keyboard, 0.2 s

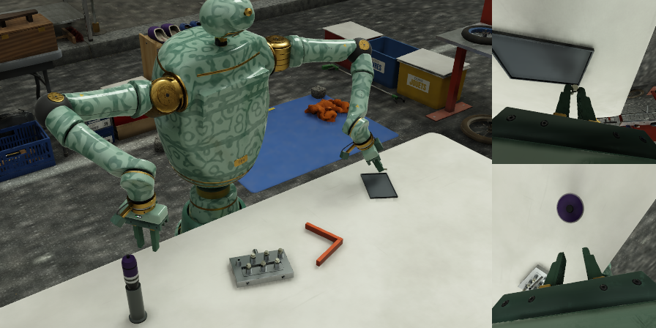R -262 938 1098, 0 100 0, -94 0 34, 32. L 463 1084 1680, 51 85 13, -5 -12 99, 13. Base. Camera 1132, -1 54 84, 100 1 0

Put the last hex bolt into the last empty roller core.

L> d1 r35 s15 x13
